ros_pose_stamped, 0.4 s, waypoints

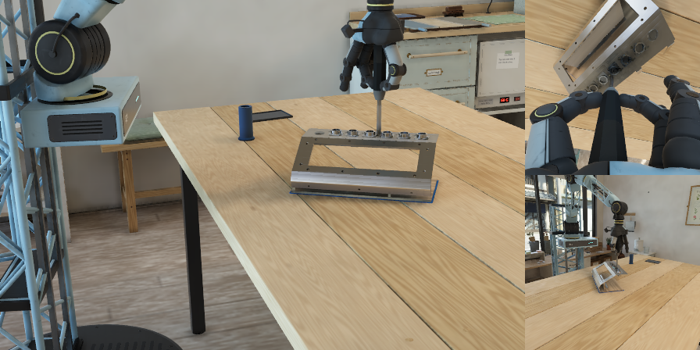R 740 61 217, -1 -1 -100, -43 90 0, 22, tips 0 -26 158, 30 95 177, 0 19 160, -30 95 176. Camera 408 -1680 579, 3 95 -31, 100 -4 -3
pose: {position: {x: 0.7396, y: 0.0607, z: 0.2175}, orientation: {x: 0.221, y: -0.975, z: 0.003, w: 0.007}}
gripper: {position: 0.0216}
thumb: {thumb_x: 0.0000, thumb_y: -0.0263, thumb_z: 0.1577}
index: {index_x: 0.0303, index_y: 0.0945, index_z: 0.1765}
middle: {middle_x: 0.0000, middle_y: 0.0185, middle_z: 0.1601}
ring: {ring_x: -0.0303, ring_y: 0.0951, ring_z: 0.1764}

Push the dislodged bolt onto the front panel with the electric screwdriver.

pose: {position: {x: 0.7395, y: 0.0591, z: 0.2185}, orientation: {x: 0.221, y: -0.975, z: 0.003, w: 0.007}}
gripper: {position: 0.0070}
thumb: {thumb_x: 0.0000, thumb_y: -0.0134, thumb_z: 0.1508}
index: {index_x: 0.0303, index_y: 0.0951, index_z: 0.1761}
middle: {middle_x: 0.0000, middle_y: -0.0005, middle_z: 0.1501}
ring: {ring_x: -0.0303, ring_y: 0.0955, ring_z: 0.1763}
